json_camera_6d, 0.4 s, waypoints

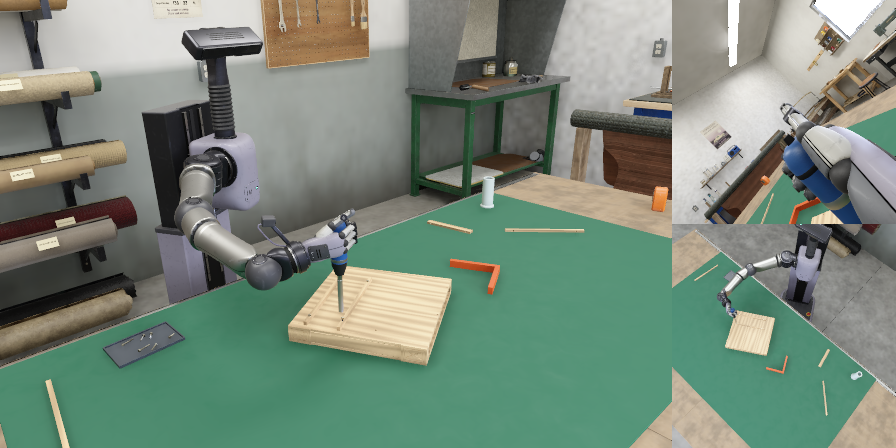R 19 -5 1085, 42 -53 74, 89 6 -46, 0, tips 57 80 66, 18 41 78, 4 34 74, -9 35 72. Base. Camera 654, -4 -93 -37
{"arm": {"position": [0.019, -0.005, 1.085], "rotation": [-0.197, -0.847, -0.494, 0.885, 0.063, -0.461], "gripper": 0.000, "thumb": [0.057, 0.080, 0.066], "index": [0.018, 0.041, 0.078], "middle": [0.004, 0.034, 0.074], "ring": [-0.009, 0.035, 0.072]}, "base": [0.000, 0.000, 0.000]}

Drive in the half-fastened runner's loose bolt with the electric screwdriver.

{"arm": {"position": [0.039, 0.004, 1.089], "rotation": [-0.107, -0.859, -0.501, 0.892, 0.140, -0.430], "gripper": 0.000, "thumb": [0.054, 0.080, 0.067], "index": [0.018, 0.040, 0.073], "middle": [0.004, 0.033, 0.066], "ring": [-0.009, 0.034, 0.068]}, "base": [0.000, 0.000, 0.000]}
